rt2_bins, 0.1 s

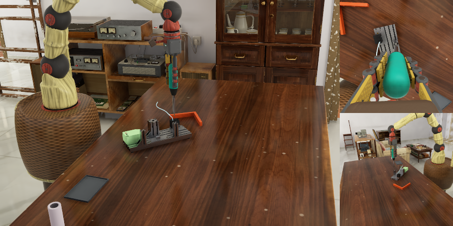R 611 -43 278, -1 0 -100, 53 -85 0, 36. Base. Camera 1085 -1554 809, -29 87 -39, 95 29 -4

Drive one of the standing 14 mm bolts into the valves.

0 127 134 137 128 128 104 205 128 128 128
